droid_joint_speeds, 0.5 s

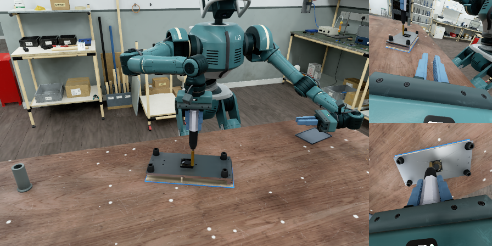R joints 91 48 -82 85 -91 99 57, 522 -282 215, 0 -1 -100, -35 -94 0, 29. L joints 48 30 -35 49 -50 108 -95, 489 184 153, -35 -94 -6, -94 35 0, 14. Torso joints 357. Base. Camera 1293 -551 656, -85 26 -47, 29 96 1

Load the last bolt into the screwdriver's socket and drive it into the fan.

[0.00, 0.00, 0.00, 0.00, 0.00, 0.00, 0.00, 1.00, 0.00, 0.00, 0.00, 0.00, 0.00, 0.00, 0.00, 0.88, 0.000, 0.000, 0.000, 0.000]
